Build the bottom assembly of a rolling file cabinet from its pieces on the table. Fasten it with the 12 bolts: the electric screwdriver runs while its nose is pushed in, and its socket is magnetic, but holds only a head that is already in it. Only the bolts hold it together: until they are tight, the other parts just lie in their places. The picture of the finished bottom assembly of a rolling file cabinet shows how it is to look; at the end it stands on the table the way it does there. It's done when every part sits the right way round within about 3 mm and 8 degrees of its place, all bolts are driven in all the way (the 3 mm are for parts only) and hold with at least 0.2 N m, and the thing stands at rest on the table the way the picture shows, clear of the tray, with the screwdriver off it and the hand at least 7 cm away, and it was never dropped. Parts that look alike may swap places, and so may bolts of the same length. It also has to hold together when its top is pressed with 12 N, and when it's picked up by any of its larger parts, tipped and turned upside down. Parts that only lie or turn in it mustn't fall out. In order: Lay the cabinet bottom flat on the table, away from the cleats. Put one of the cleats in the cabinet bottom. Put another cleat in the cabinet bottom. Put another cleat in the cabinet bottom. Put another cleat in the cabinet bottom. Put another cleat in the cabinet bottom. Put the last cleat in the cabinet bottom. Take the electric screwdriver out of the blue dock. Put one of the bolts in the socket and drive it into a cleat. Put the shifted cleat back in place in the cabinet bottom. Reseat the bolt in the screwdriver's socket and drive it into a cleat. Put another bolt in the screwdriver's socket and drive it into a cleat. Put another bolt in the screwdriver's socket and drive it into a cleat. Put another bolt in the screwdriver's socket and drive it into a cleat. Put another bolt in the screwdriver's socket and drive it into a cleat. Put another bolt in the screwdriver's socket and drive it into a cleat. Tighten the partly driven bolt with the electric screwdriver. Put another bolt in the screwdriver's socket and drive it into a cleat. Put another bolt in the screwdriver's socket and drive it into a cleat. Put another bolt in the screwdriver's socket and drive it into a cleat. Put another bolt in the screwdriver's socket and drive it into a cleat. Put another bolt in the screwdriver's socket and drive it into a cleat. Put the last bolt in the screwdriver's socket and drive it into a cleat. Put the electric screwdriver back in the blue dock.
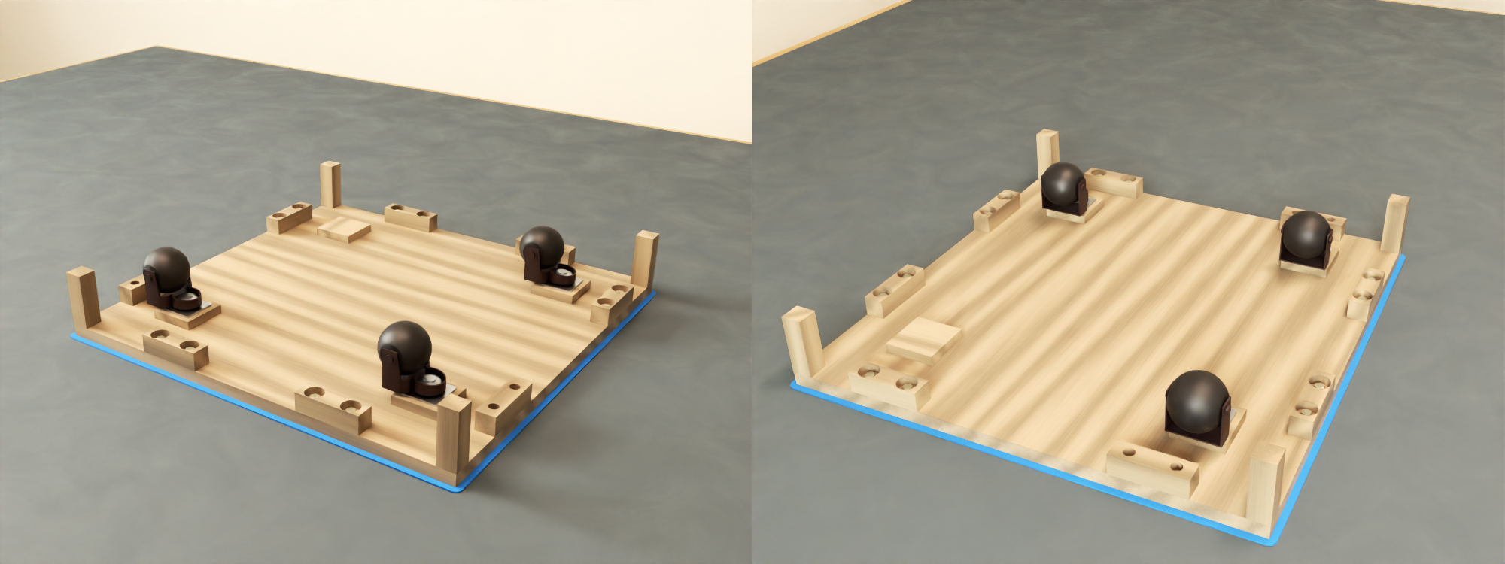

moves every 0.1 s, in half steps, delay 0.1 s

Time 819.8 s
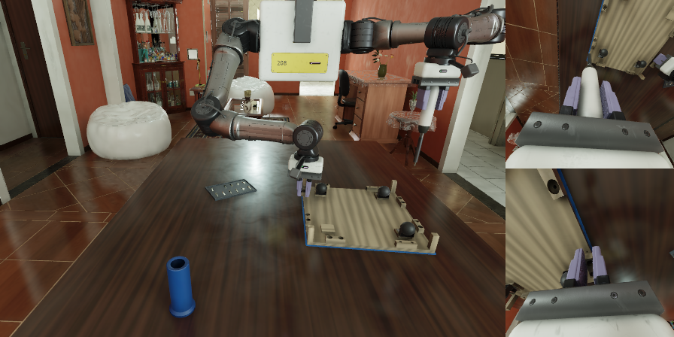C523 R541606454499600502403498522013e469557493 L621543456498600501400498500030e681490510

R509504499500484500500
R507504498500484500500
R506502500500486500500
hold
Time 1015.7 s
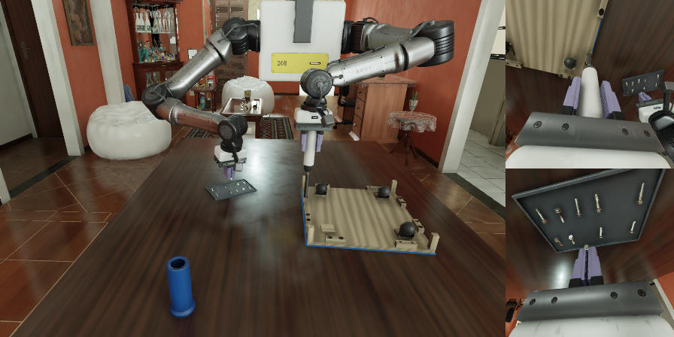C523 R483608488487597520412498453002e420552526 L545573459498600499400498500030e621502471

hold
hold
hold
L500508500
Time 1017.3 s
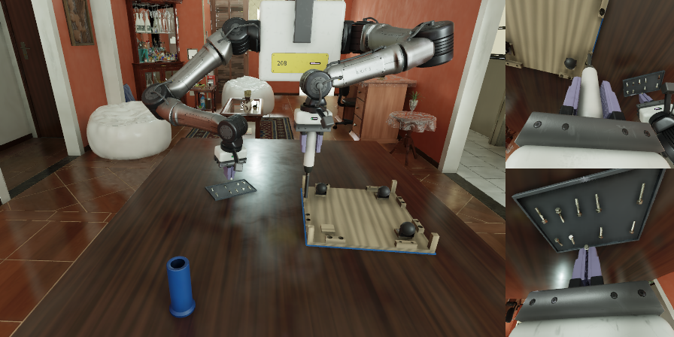C523 R483608488487597520412498453002e420552526 L545574459498600499400498500030e621502471

hold
hold
hold
hold
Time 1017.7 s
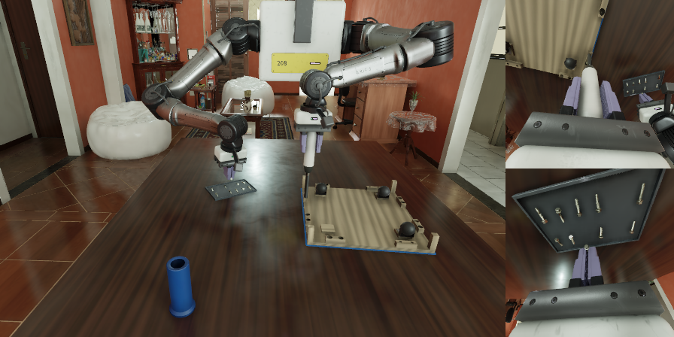C523 R483608488487597520412498453002e420552526 L545574459498600500400498500030e621502471

hold
L500506500
hold
hold
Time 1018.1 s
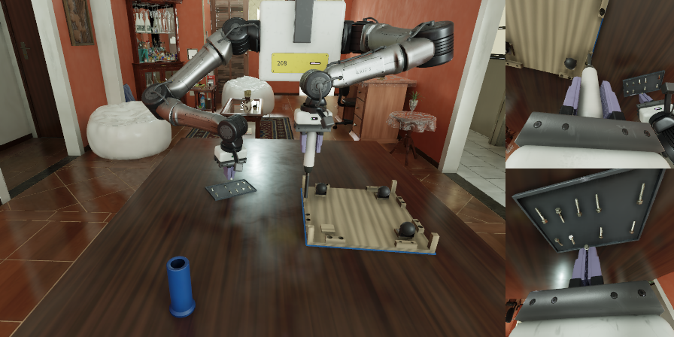C523 R483608488487597520412498453002e420552526 L545574459498600500400498500030e621502471

hold
hold
hold
R501500496500498500500
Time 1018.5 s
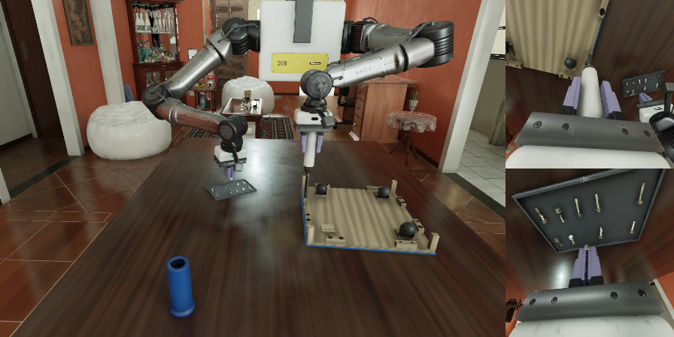C523 R483608488487597520412498453002e420552526 L545574459498600500400498500030e621502471

R505494474500492500500
R511488449498482499500 L498506499
R519480422498472499500
R524478405499466497500 L498506499
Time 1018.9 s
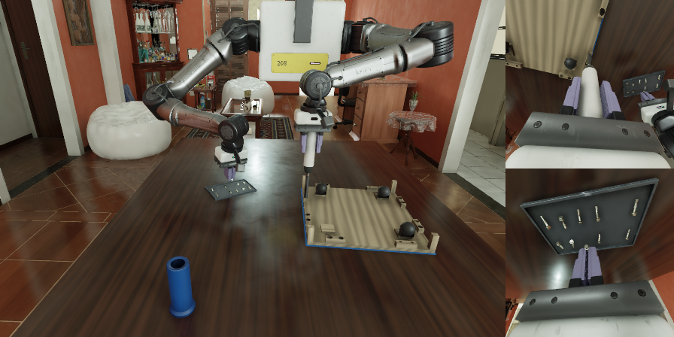C523 R484607483486597519415498447002e422552522 L545574459498600499400498500030e621502471

R528474395497462497500
R526474393495462496500 L497508501
R528476395492460493500
R529478398490458486500
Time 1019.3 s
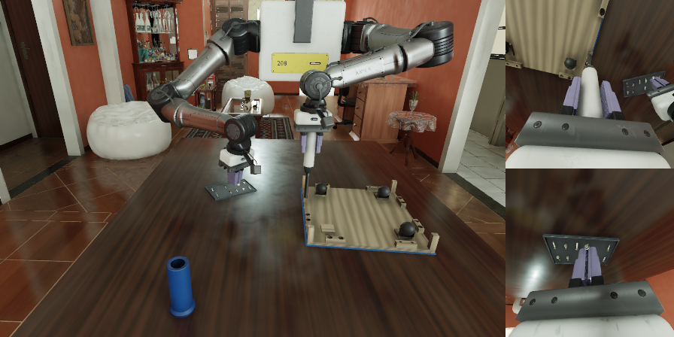C523 R490602463484598514431499427002e431550508 L545574459498600499400498500030e621503471

R532480401488456479500
R533482405484456471500 L497508501
R531486422481460464500
R530490445480468455500 L498506499
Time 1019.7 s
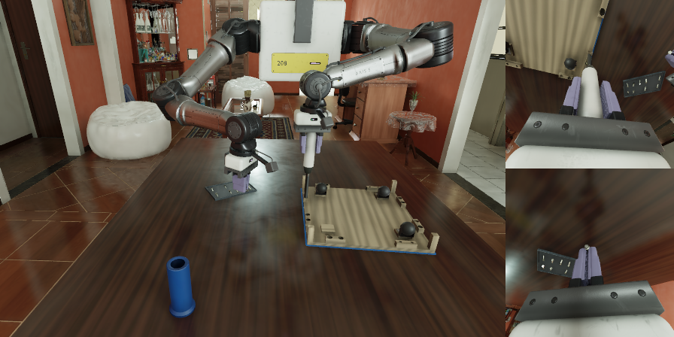C523 R497598442495600502456500410002e439546499 L545574459498600499400498500030e621503471

R527492471480474447500 L498506499
R525492494481480438500
R526494515482486435500
R524498529484490435500
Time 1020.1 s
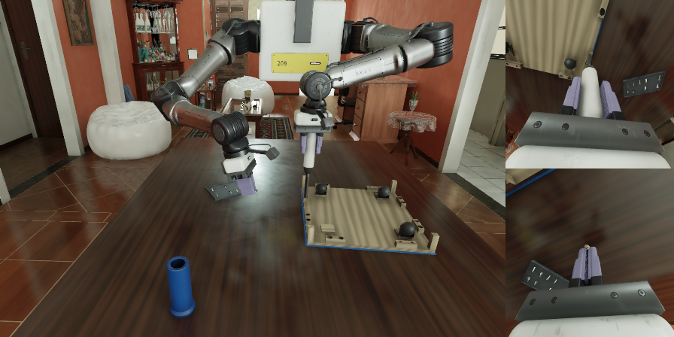C523 R503595435530595491475499403002e436548503 L545574458498600500400498500030e621503471

R524500542485492433500
R519502549487496432500
R518504553487498434500 L497508501
R516504552488500437500
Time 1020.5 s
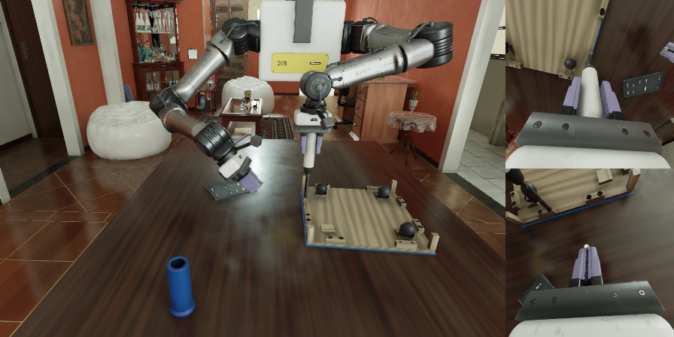C523 R508594442570570485481498402002e429556517 L545575459498600500400498500030e621503471

R513504543490500448500
R507502530493500464500
R501500515498500480500 L498504499
R498500506500500494500
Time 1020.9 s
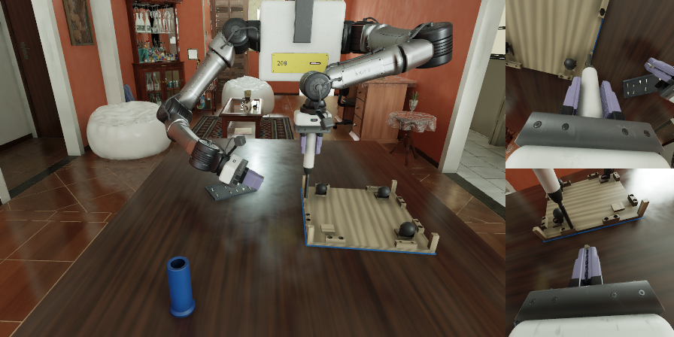C523 R510595451590539481481498402002e431566531 L545575459499600499400499500030e620503471

hold
hold
hold
hold
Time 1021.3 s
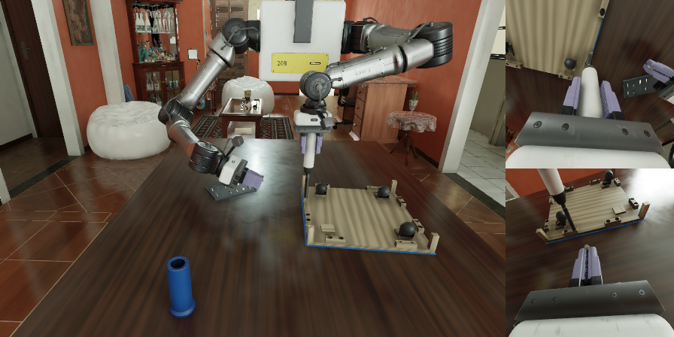C523 R510595451591537481480499402002e431566532 L545575459499600500400499500030e621503471

hold
hold
R500500500
hold
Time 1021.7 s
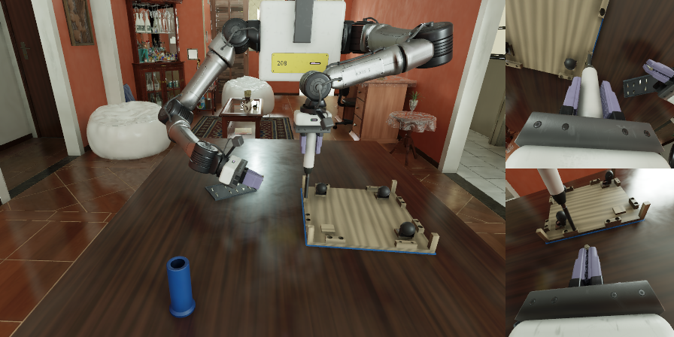C523 R510595451591537481480499402002e431566532 L545575459499600500400499500030e621503471

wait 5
L498496499
L500486500
L500478500
L499466497
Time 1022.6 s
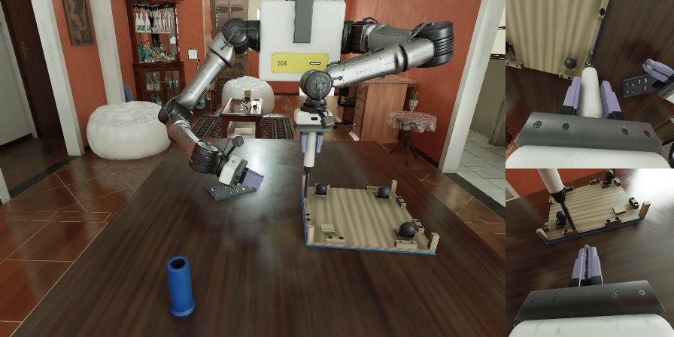C523 R510595452591537481480499402002e431566532 L545573459498600499400498500030e621503471

L499464497
L501466498
L500478500
hold
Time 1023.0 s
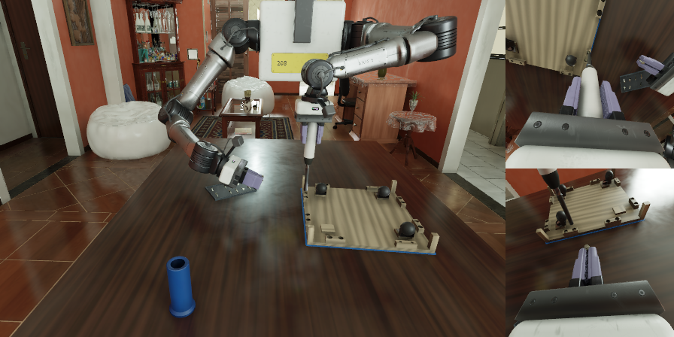C523 R510594452591537481480499402002e431566532 L545567458497600499400497500030e622499471

hold
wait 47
L503502510
L504506525
L505510534
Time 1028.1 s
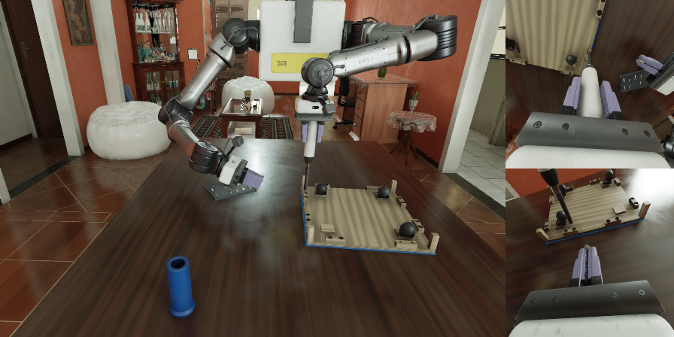C523 R510595451591537481480499402002e431566532 L545567459497600499400497500030e623499471

L503510533e502498501
L503508522
L501502509
hold
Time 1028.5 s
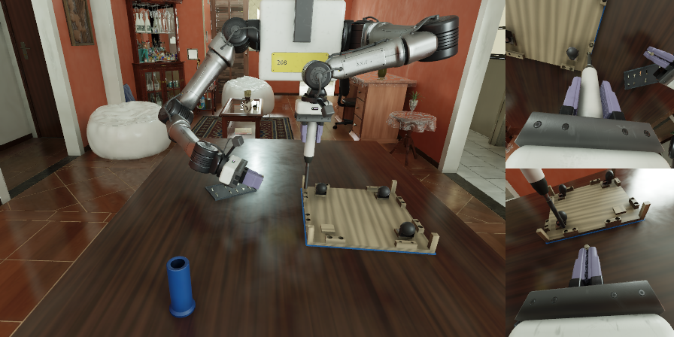C523 R510594452591537481480499402002e431566532 L546569465497600499400497500030e624499471

hold
hold
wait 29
L500500500
L500504500
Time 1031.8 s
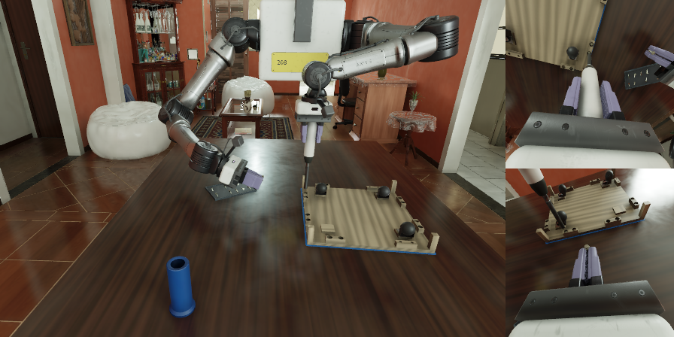C523 R510595452591537481480499402002e431566532 L546569465497600499400497500030e624499471

L500508500
L500512500
L499512502
hold
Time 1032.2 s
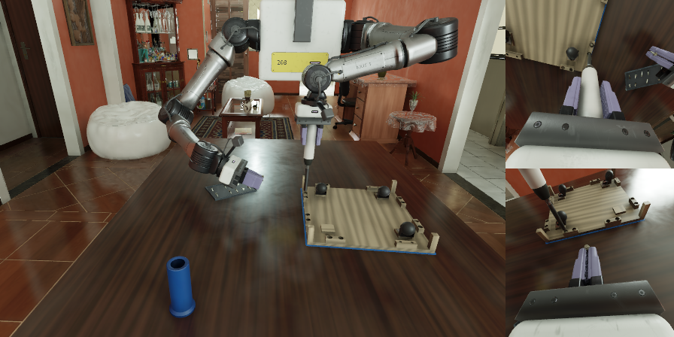C523 R510595452591537481480499402002e431566532 L546571465497600499400497500030e624500471

L500500500
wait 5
L500500500
L501504498
L501506498
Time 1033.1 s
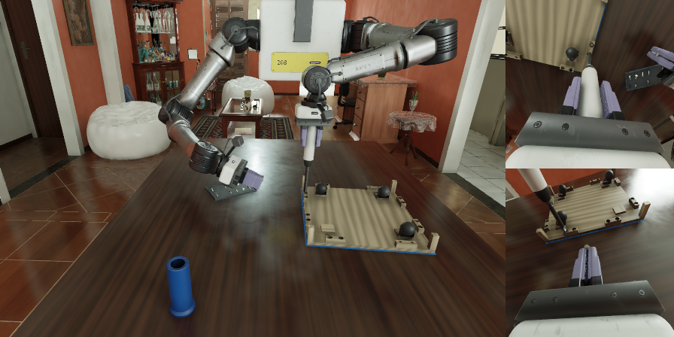C523 R510595452591537481480499402002e431566532 L546572466497600499400497500030e623501471

L500504500
L500504500498500499500
hold
L501504498
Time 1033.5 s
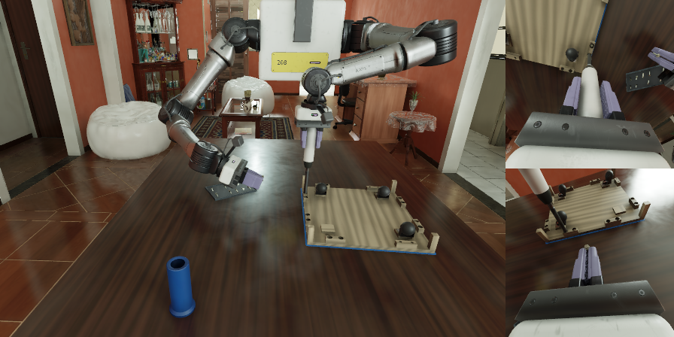C523 R510595452591537481480499402002e431566532 L546573465497600499400497500030e623502471

L501504498
L501504498
L500508500
L500510500
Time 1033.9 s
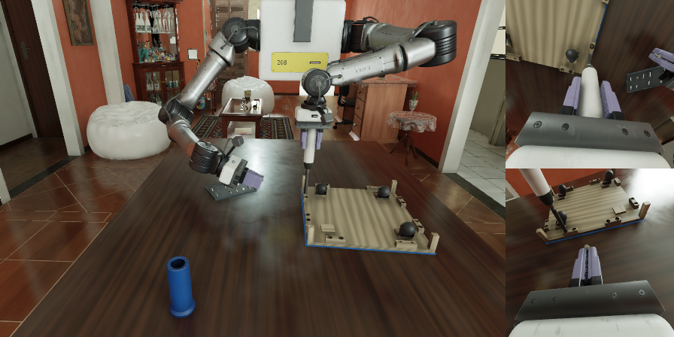C523 R510595451591537481480499402002e431566532 L546574465497600499400497500030e623502471

L500510500
L501508498
L501508498
hold
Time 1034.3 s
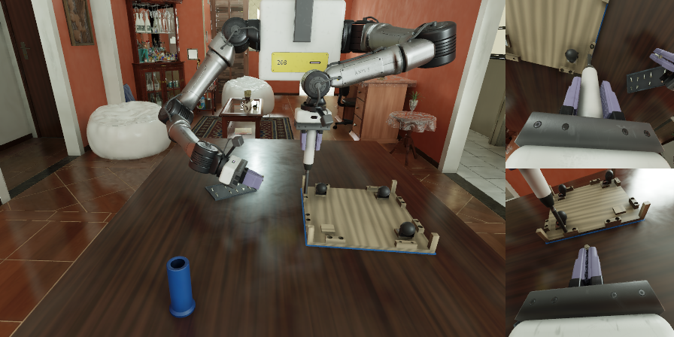C523 R510595451591537481480499402002e431566532 L546575465497600499400497500030e623503471

hold
L500506500
hold
hold
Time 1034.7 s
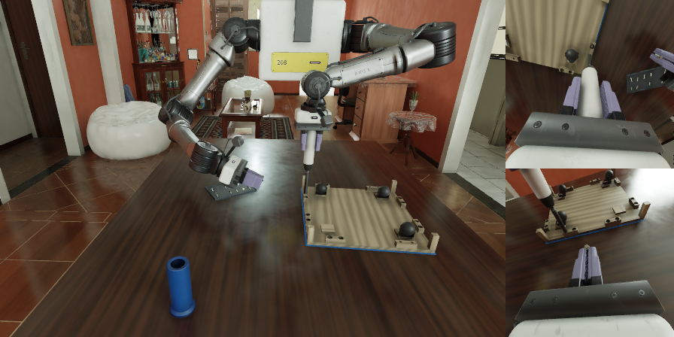C523 R510595451591537481480499402002e431566532 L546575465498600499400498500030e623503471

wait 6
L501498498
L501488498
L499480497
L499472497
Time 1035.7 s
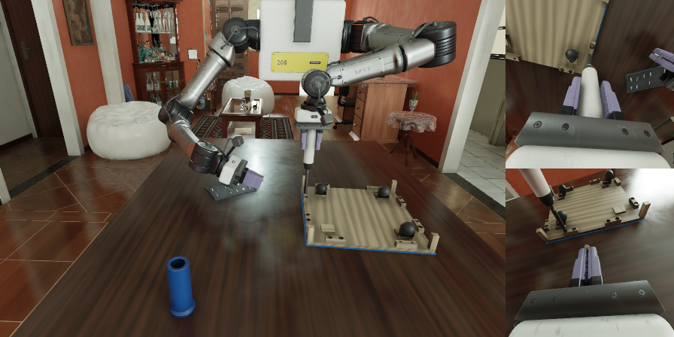C523 R510595452591537481480499402002e431566532 L546574465497600499400497500030e623502471

L499466497
L498466499
L497476501
hold
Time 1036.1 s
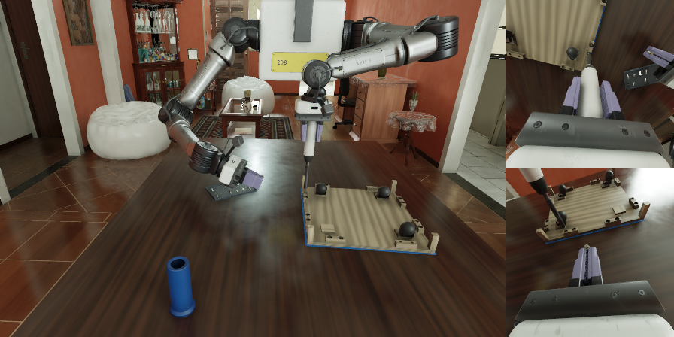C523 R510595452591537481480499402002e431566532 L546567465497600498400497500030e624499471

L500498500
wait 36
L500488500
L500466500
L498440499
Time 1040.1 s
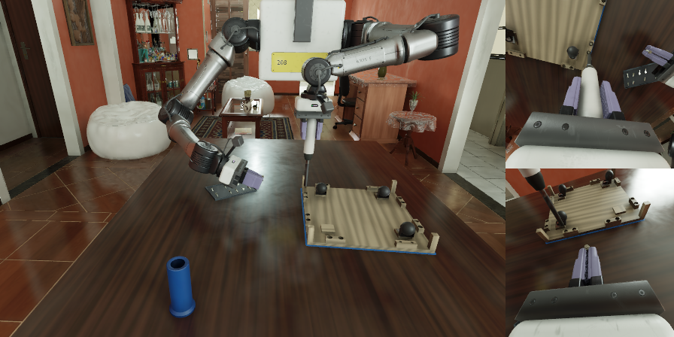C523 R510595452591537481480499402002e431566532 L546566465497600499400497500030e624498471

L497420497e501448503
L487418494
L468432489
L447458482
